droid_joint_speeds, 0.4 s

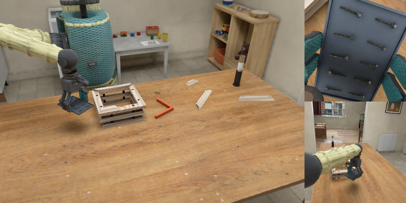R joints 126 38 59 104 -64 -78 18, 723 -150 139, 0 0 -100, 60 -80 0, 96. Torso joints 430. Base. Camera 1810 -151 816, -79 28 -54, 33 94 1

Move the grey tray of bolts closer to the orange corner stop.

[-0.11, -0.33, 0.10, -0.25, 0.08, 0.01, 0.12, 0.25, -0.002, 0.000, 0.000, 0.000]
